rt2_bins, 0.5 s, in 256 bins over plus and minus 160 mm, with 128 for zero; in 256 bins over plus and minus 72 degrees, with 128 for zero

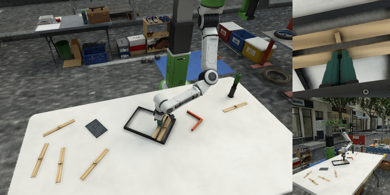R 636 -401 48, 0 0 -100, 78 -63 0, 7. Base. Camera 1386 -648 1032, -72 15 -68, 23 97 -3

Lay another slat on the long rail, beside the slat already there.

0 129 127 126 128 129 128 255 128 128 128
